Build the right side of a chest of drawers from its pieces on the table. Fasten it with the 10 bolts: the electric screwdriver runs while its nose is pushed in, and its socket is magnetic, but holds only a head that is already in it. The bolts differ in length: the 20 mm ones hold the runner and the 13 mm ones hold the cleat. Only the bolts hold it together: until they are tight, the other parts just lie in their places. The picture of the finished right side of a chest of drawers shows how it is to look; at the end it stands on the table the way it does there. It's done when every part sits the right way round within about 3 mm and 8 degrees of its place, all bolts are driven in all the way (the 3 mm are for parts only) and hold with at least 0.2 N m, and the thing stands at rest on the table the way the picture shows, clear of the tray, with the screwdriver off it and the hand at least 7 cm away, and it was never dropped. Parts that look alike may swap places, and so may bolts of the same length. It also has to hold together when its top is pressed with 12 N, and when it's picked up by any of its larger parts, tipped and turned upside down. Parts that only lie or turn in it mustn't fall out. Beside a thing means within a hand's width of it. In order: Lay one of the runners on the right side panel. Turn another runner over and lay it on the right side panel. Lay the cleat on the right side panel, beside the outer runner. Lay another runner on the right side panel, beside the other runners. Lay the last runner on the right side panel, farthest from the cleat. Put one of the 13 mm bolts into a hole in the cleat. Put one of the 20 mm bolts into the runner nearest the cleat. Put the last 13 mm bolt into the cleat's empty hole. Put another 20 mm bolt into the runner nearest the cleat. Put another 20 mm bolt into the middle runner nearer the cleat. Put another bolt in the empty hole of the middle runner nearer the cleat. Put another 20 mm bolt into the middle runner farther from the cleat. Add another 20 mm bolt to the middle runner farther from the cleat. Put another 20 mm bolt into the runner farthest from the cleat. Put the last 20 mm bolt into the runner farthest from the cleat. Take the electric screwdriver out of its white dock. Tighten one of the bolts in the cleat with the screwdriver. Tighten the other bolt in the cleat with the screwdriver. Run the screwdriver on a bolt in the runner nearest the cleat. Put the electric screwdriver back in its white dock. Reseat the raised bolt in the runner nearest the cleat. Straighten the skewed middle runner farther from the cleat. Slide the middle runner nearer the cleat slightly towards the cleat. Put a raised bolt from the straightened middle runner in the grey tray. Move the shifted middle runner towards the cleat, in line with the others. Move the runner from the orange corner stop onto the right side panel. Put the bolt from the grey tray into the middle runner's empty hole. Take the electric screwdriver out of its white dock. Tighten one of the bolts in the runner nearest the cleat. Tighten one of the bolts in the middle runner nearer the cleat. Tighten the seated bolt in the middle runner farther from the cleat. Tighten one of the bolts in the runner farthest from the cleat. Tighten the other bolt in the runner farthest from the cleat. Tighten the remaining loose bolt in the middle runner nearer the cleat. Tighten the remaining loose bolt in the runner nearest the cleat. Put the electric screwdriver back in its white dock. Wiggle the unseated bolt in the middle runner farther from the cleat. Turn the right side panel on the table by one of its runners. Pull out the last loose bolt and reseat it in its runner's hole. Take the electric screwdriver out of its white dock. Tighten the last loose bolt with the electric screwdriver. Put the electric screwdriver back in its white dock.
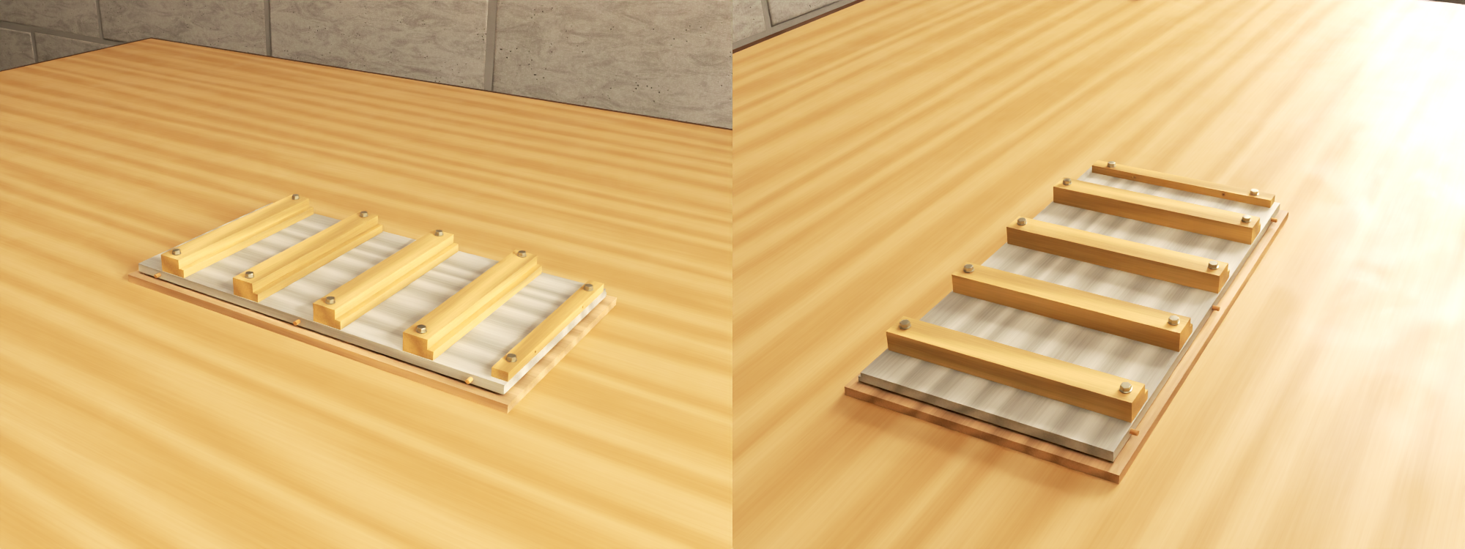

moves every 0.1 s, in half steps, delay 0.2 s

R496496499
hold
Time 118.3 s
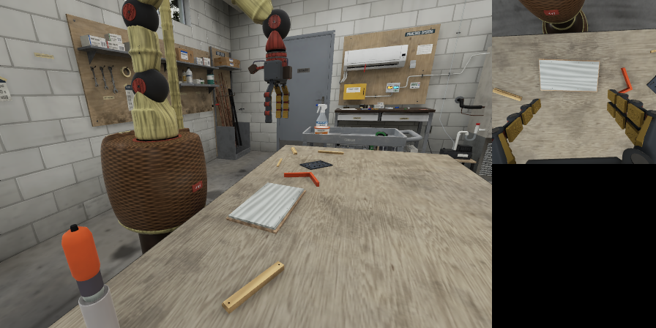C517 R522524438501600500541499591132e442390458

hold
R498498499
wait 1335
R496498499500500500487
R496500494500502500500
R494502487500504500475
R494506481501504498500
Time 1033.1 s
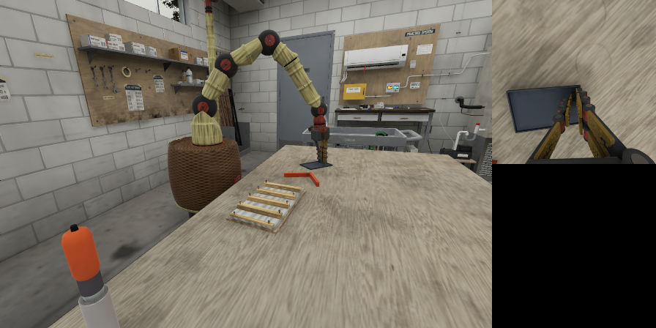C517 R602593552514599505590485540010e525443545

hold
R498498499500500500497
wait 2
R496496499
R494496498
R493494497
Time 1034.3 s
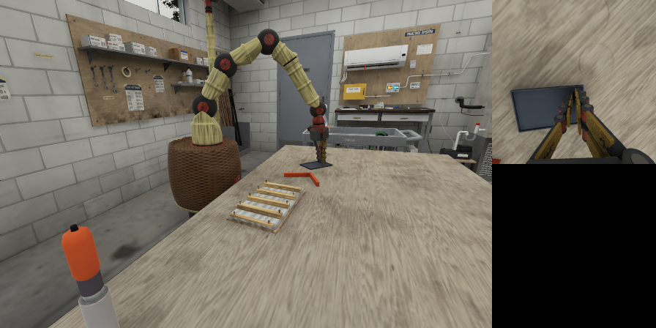C517 R600593552514599505590485540006e524443545

hold
hold
R497496501497500507500
R497496501494500515500
R502496501492500516500
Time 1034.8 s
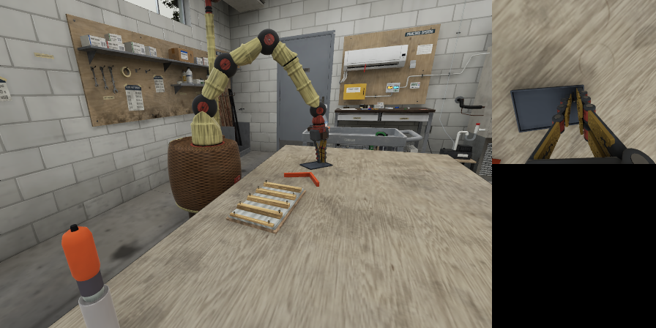C517 R600593552514599505590486540011e524443545

R502496501492500514500
R498494499496500509500
R496494499499500504500
hold
R498496499
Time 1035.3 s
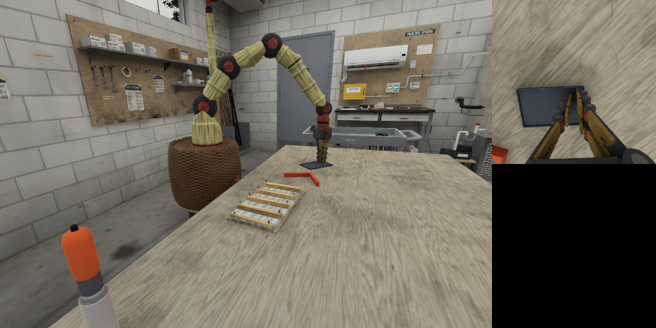C517 R600593552501600500591499541011e528446547

hold
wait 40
R499496497
R500498496
R501498492500498500500
R504500491
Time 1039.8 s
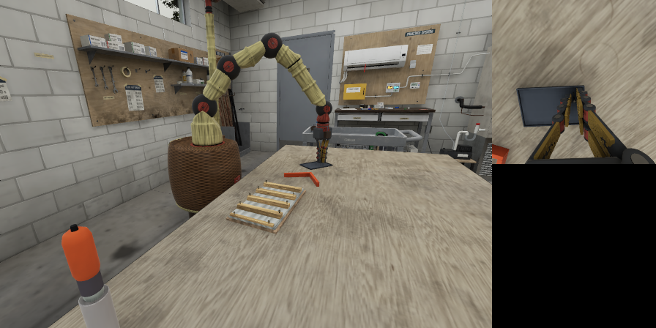C517 R600593552501600500591499541011e528446547

R504502489500496500500
R502502488
R502500490500498500494
R498500495500500500496
hold
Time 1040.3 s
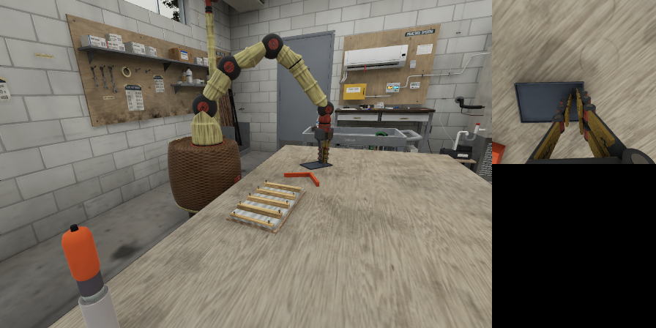C517 R602593550501600500590499543011e529448545

R496496499
hold
R496500499
R496500500500500500497
hold
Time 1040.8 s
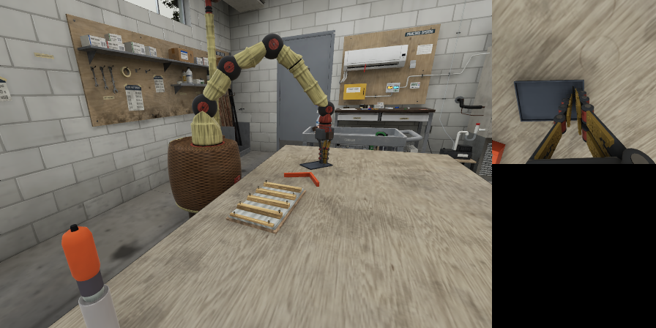C517 R602593549501600500590499543007e529447545

hold
hold
hold
hold
hold
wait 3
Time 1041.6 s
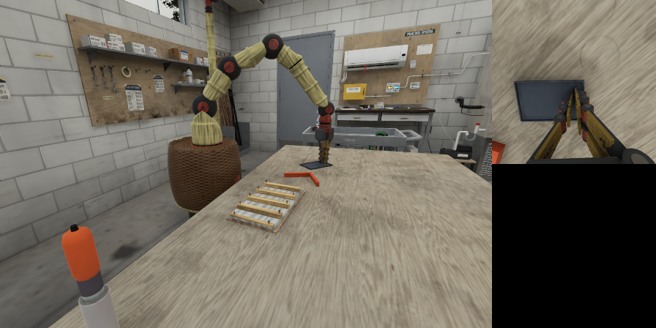C517 R602593549501600500590499543007e529448545

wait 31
R498500499
hold
hold
hold
hold
hold
hold
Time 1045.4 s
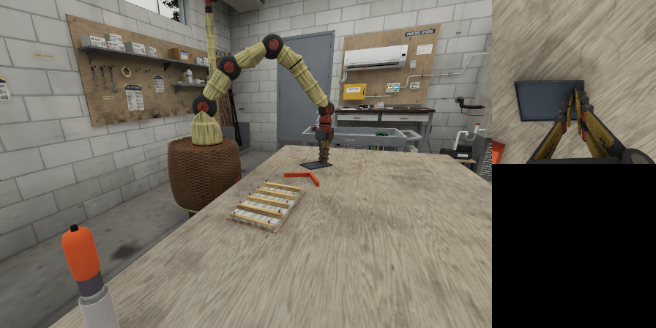C517 R602593549501600500590499543006e529448545

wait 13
R496498499
R496492499
R495484496
R492472488501502498500
R486462475501504498500
R478456457500508500500
R472454438500512500500
R465460423500516500500
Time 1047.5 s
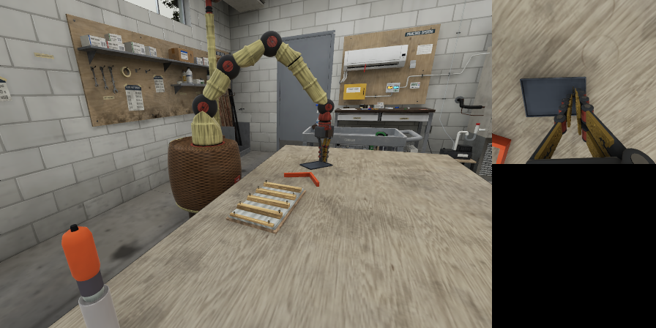C517 R601589547502600500591498541006e526444544

R460468414500520500500
R460480410499520502500
R460486408499520502500
R459490405499520502500
R457494404497520501500
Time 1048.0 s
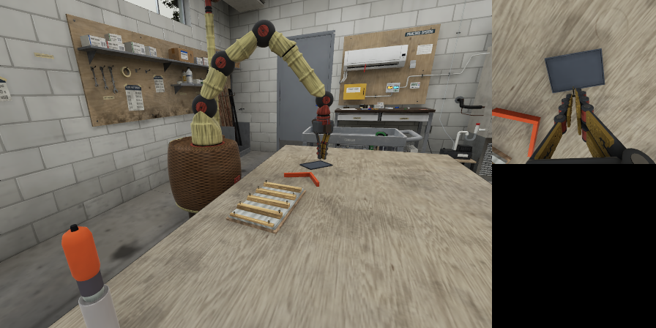C517 R592581527502600500596498527006e518436533

R459496405498520499500
R458500407498520499500
R458506407499520502500e498502450
R458512409499520502500
R464518416498518499500
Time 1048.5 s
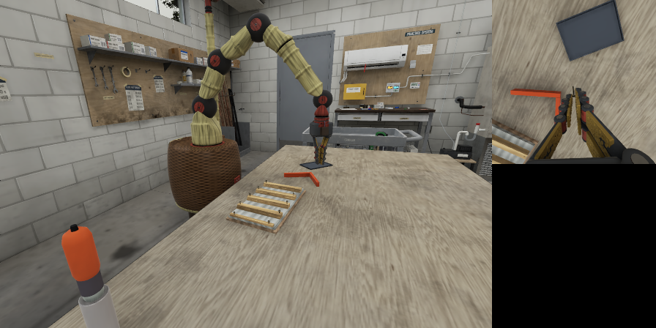C517 R580580499502600500600498507006e512433518

R466524431498514499500
R475524452497510501500
R483524472497506501500
R492520488
R495512496
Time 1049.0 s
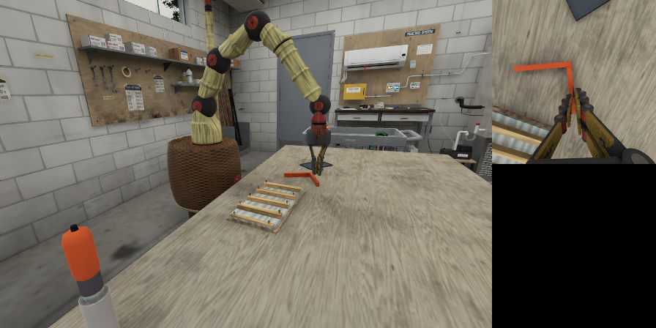C517 R573585481501600500600499494006e511435509

R498506499
R497502501500500500506
R497498501
hold
hold
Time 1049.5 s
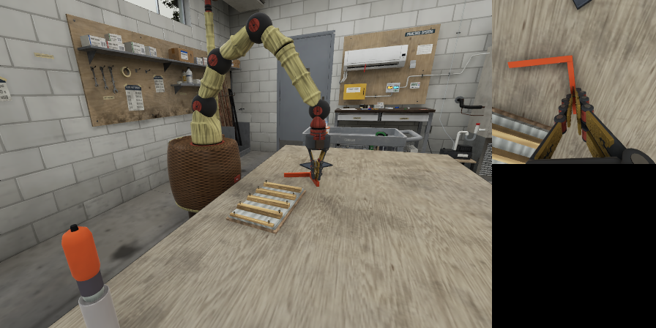C517 R572589480501600499600499493006e512437508

hold
hold
hold
hold
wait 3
R498496499
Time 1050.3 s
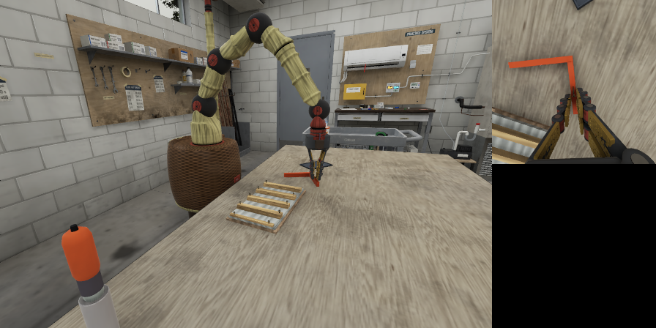C517 R572589480501600499600499493012e512437508

R498492499504500500500
R498486499515498499500
R498484499527496497500
R498484499542496497500
R501488498553494497500
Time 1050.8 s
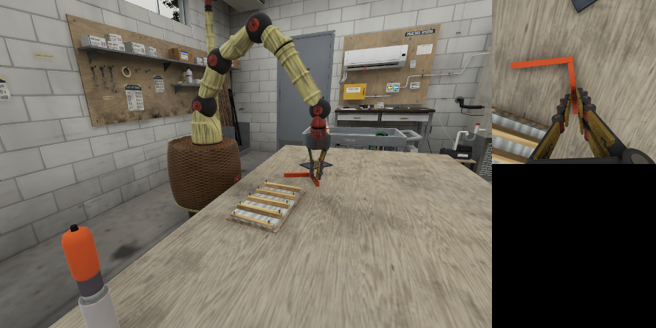C517 R572588480501600504600499494012e512437507

R503492499562494496500
R503496499568496496500
R501498498570498497500
R500500496565498497500
R497500497559500497500
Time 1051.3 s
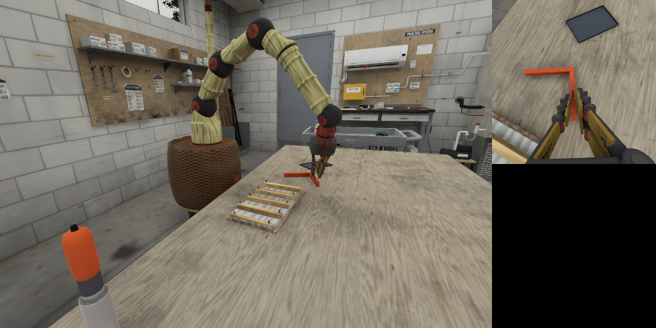C517 R572586480502584554600499498012e515454484

R496500499550500498500
R497498501537500499500
R497498501522500500500
R497498501511502500500
hold
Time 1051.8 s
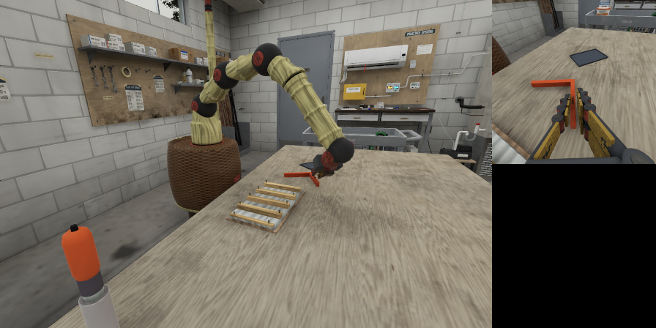C517 R572586479502554584600498498012e518474471

hold
hold
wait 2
R499496504
hold
hold
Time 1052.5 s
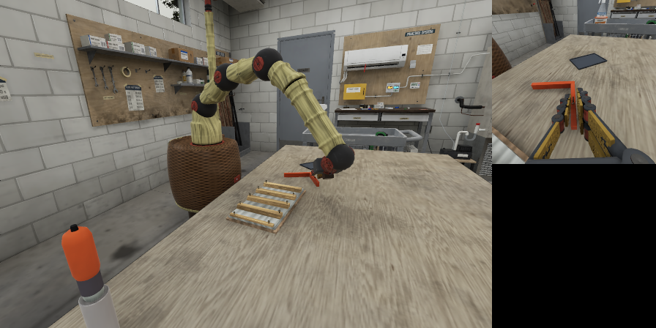C517 R572586478503550586600498497012e518476469

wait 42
R499500504
R498502506
R500506506
R500508504
R499510502500502500500
R499508502
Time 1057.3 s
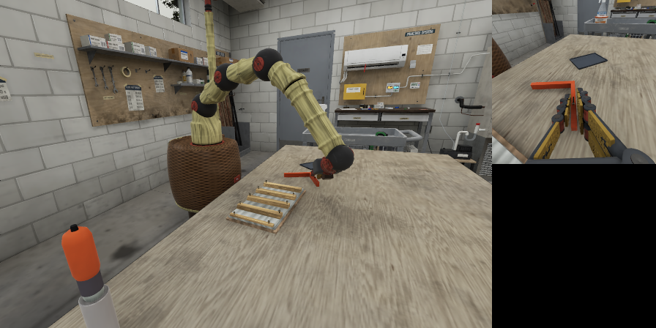C517 R572587479503550586600498497012e518477470

hold
R499500504
R499500504498500499495
hold
hold
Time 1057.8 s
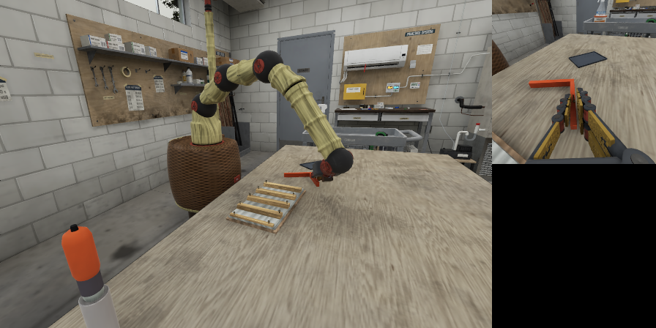C517 R572589479504550586600498497012e518478469

hold
hold
hold
R499500502500500500497
hold
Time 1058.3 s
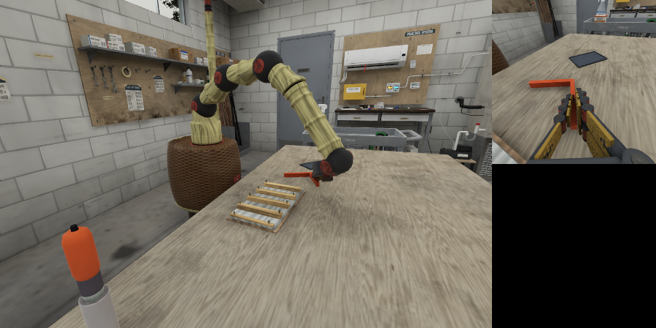C517 R572589479504550586600498497007e518478469

hold
hold
hold
hold
hold
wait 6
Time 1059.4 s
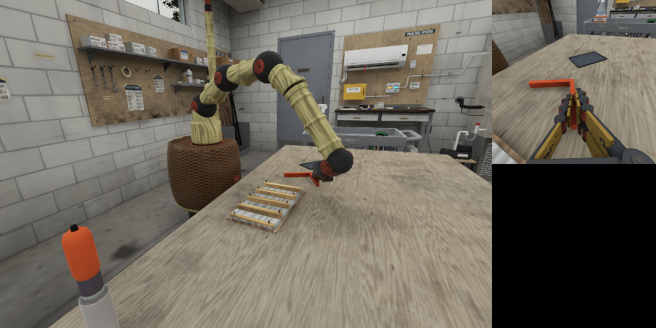C517 R572589479504550587600498497006e518479469

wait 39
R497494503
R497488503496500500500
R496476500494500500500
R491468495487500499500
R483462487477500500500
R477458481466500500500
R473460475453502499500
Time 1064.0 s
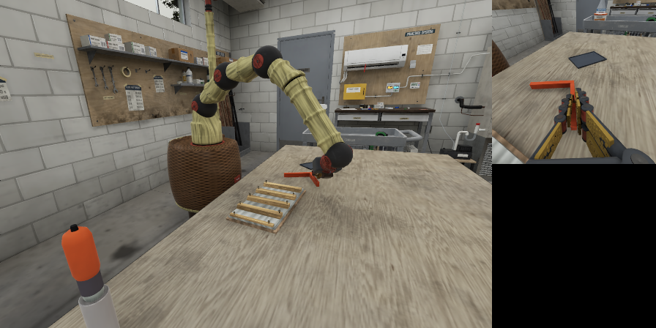C517 R571585478504556583600498496006e515468472

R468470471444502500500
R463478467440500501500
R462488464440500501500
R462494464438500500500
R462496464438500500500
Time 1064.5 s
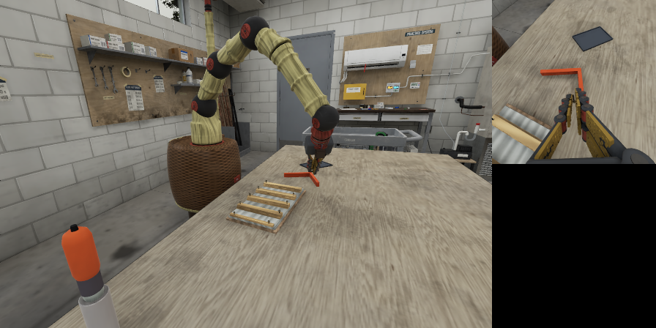C517 R564578472506584554600495496006e506446484

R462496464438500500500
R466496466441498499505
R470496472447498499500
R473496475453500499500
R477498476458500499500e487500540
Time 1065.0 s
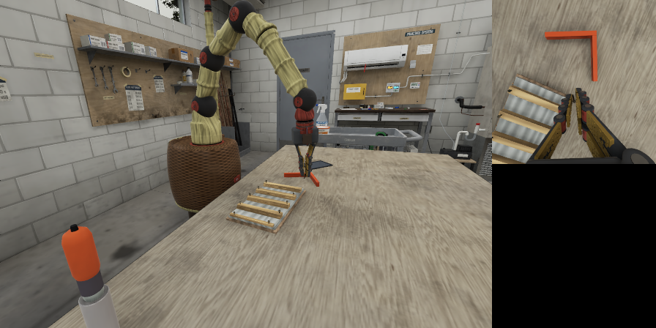C517 R554578461508600498600492499007e495427503

R476502478460498500500e480522542
R477510481464498499500e476538540
R487512484473500498500
R491514490485500501500
R498512495493500502500
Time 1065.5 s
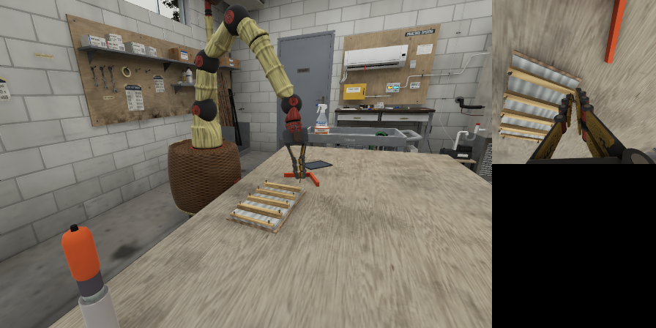C517 R548579455509594466600491503006e489430512

R498512499
hold
R497498501
hold
hold
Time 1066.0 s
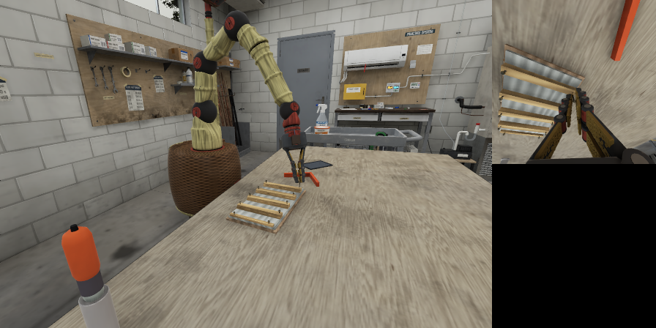C517 R547583454509591459600492503006e490434513

hold
hold
hold
R497498501
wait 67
R496498499507500498500
R496496499520500499500
R498496495529500498500
